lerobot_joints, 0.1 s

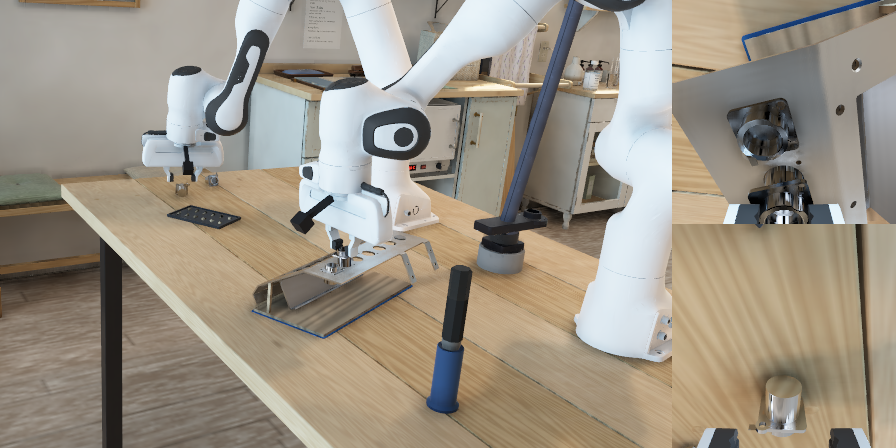R joints -36 24 -4 134 -23 19 88, 459 -692 56, -5 -16 -99, 96 -27 0, 46. L joints 19 13 13 133 0 39 -141, 492 91 143, -9 0 -100, 14 -99 -1, 24. Camera 1229 1119 595, -54 -78 -31, -83 55 8
{"right_j1.pos": -36.1, "right_j2.pos": 24.5, "right_j3.pos": -3.9, "right_j4.pos": 134.3, "right_j5.pos": -23.4, "right_j6.pos": 19.3, "right_j7.pos": 88.0, "right_grip.pos": 58, "left_j1.pos": 18.6, "left_j2.pos": 12.9, "left_j3.pos": 12.5, "left_j4.pos": 132.8, "left_j5.pos": 0.0, "left_j6.pos": 38.6, "left_j7.pos": -140.9, "left_grip.pos": 30}

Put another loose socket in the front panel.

{"right_j1.pos": -34.4, "right_j2.pos": 24.8, "right_j3.pos": -5.3, "right_j4.pos": 134.4, "right_j5.pos": -23.4, "right_j6.pos": 18.9, "right_j7.pos": 92.0, "right_grip.pos": 58, "left_j1.pos": 19.6, "left_j2.pos": 11.9, "left_j3.pos": 12.0, "left_j4.pos": 135.1, "left_j5.pos": -2.5, "left_j6.pos": 34.8, "left_j7.pos": -138.3, "left_grip.pos": 0}
